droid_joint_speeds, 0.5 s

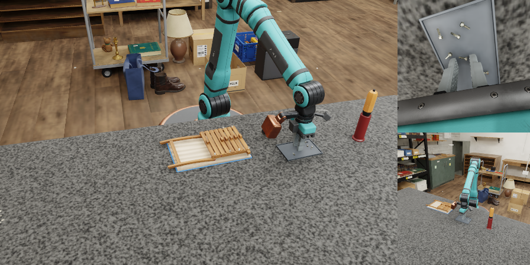R joints 3 5 114 0 60 104, 668 -31 16, 0 0 -100, 96 -30 0, 21. Base. Camera 1378 -928 855, -69 43 -58, 53 85 0

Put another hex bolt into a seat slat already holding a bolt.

[0.00, 0.01, 0.00, 0.00, 0.00, 0.00, 1.00, 0.000, 0.000, 0.000]
